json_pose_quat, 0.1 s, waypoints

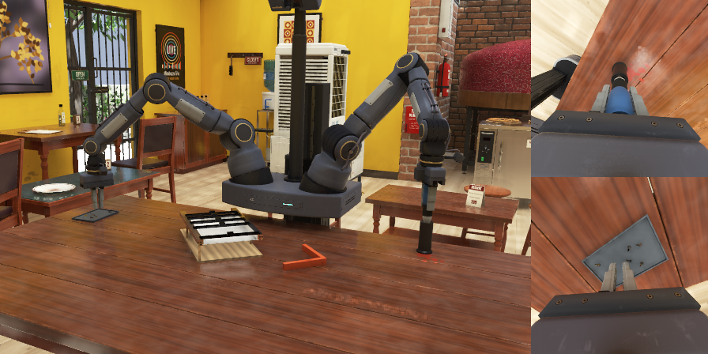R 351 -629 40, 0 0 -100, 91 -42 0, 11. L 175 516 148, 0 0 -100, 86 50 0, 34. Base. Camera 1742 725 535, -88 -42 -20, -44 90 2
{"right": {"position": [0.351, -0.629, 0.040], "rotation": [0.000, 0.842, 0.540, -0.002], "gripper": 0.011}, "left": {"position": [0.175, 0.516, 0.148], "rotation": [0.002, 0.498, 0.867, -0.001], "gripper": 0.034}, "base": [0.000, 0.000, 0.000]}

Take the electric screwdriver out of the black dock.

{"right": {"position": [0.373, -0.623, 0.049], "rotation": [0.000, 0.851, 0.525, -0.003], "gripper": 0.021}, "left": {"position": [0.174, 0.516, 0.211], "rotation": [0.003, 0.503, 0.864, -0.001], "gripper": 0.024}, "base": [0.001, 0.000, 0.000]}
